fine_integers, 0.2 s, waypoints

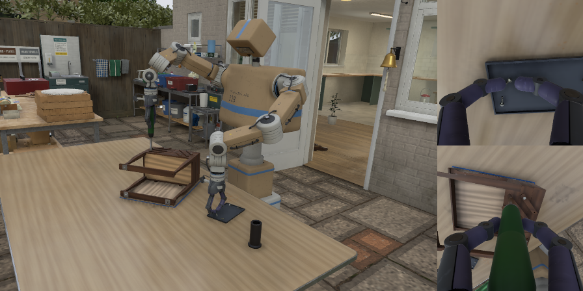R 478 -209 295, 1 -1 -100, -70 -72 0, 22, tips 0 -18 145, 0 21 146. L 406 257 13, 0 0 -100, -95 -32 0, 10, tips 0 14 130, 0 -13 131. Base. Camera 1124 1257 654, -56 -78 -28, -82 57 4
47848,-20899,29550,29070,-11835,143,2246,0,-1846,14503,0,2060,14581,40580,25727,1336,25556,-18253,3,1040,0,1396,13044,0,-1304,13055,0,0,0

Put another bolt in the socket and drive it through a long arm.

47778,-20973,28564,29024,-11900,93,793,0,840,13152,0,-1963,12383,40593,26011,1774,24034,-20193,0,1057,0,1396,13045,0,-1326,13069,-4,-23,-3
